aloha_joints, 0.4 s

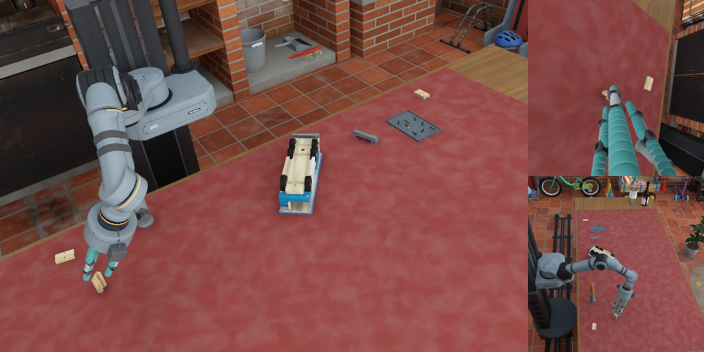R joints 37 -24 53 74 -54 84 9, 529 -317 77, -34 -40 -85, -44 -74 52, 41. Torso joints 679. Base. Camera 1421 -242 906, -72 31 -63, 48 87 -13
[0.650, -0.419, 0.924, 1.296, -0.938, 1.472, 0.153, 0.32, 0.679, 0.000, 0.000, 0.000]

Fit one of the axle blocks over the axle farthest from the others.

[0.817, -0.454, 0.777, 1.444, -0.602, 1.199, -0.213, 0.32, 0.679, 0.000, 0.000, 0.000]
